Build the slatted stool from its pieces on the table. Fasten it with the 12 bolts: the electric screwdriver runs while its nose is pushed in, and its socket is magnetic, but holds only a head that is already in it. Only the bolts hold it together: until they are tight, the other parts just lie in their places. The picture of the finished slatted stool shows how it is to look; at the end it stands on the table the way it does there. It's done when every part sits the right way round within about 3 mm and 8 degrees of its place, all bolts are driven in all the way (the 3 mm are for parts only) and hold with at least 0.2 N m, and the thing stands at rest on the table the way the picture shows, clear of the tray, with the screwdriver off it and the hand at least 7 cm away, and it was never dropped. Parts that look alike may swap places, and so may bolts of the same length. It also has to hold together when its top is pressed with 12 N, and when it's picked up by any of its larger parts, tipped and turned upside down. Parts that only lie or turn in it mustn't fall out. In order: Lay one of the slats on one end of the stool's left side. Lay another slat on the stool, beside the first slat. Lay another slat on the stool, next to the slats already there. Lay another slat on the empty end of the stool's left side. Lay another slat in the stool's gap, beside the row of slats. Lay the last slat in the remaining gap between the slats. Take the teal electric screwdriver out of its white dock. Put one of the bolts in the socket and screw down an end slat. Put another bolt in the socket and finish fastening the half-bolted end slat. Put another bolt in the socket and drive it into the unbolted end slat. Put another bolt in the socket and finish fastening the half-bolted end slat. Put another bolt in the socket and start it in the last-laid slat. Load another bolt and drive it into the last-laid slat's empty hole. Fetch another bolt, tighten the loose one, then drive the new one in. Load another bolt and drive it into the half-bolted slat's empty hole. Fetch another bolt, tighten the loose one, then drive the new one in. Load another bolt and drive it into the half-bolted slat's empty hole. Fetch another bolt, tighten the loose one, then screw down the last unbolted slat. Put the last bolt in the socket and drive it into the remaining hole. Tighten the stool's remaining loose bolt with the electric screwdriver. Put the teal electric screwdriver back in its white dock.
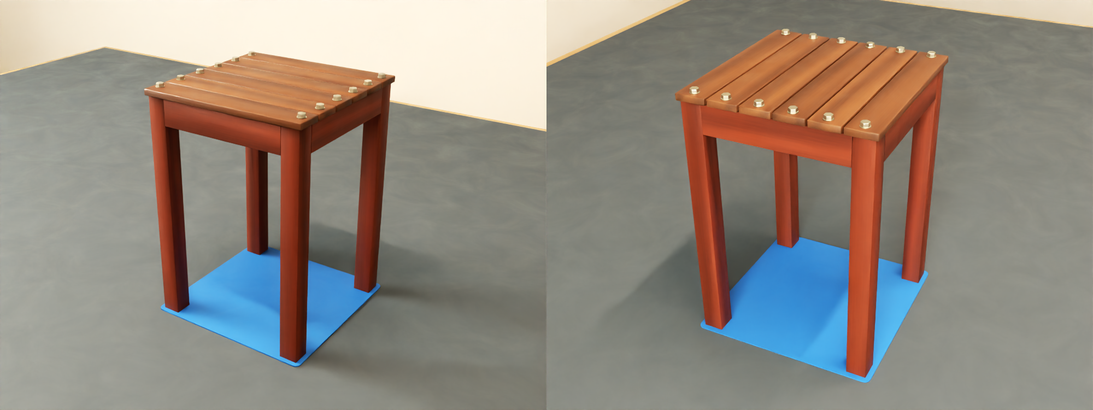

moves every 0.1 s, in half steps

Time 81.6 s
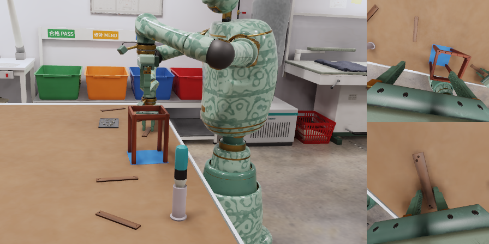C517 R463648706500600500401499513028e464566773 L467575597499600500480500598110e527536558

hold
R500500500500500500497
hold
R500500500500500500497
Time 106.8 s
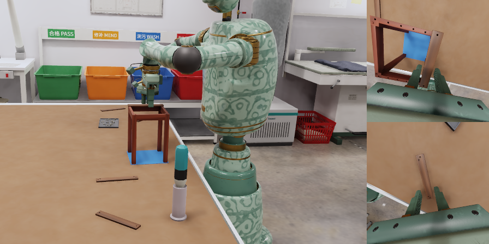C517 R457637762500600500415500553032e498556816 L469599638500600499476500597032e503543574

hold
hold
L500498500
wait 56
R501504498
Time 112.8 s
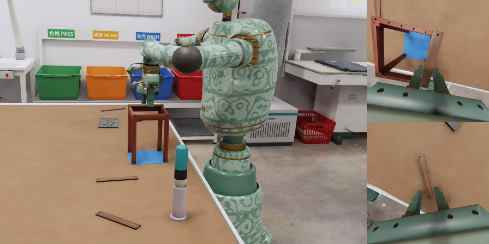C517 R457637762499600500415500553032e498556816 L469599638500600499476500597027e503543574

R503514499
R503528497500502500500 L500494500
R502538496 L500484500
R501540498 L500472500
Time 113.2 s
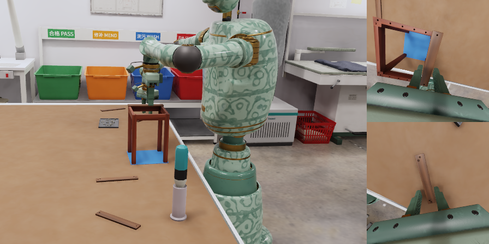C517 R457643761500600500416500554032e497558815 L469597638500600499476500597027e503542574

R503532499 L502462501
R503524499 L501460503
R501514498 L501468503
R500508500 L502480501
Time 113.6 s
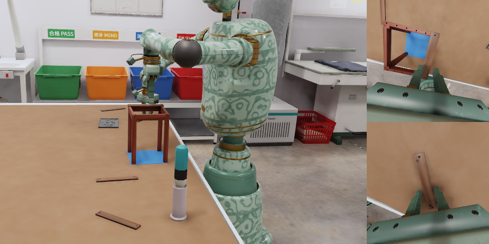C517 R457648761500600500416500553032e496561814 L469590639500600499476500597027e503538574

L502490501
hold
hold
R502498501502502501497 L501500498
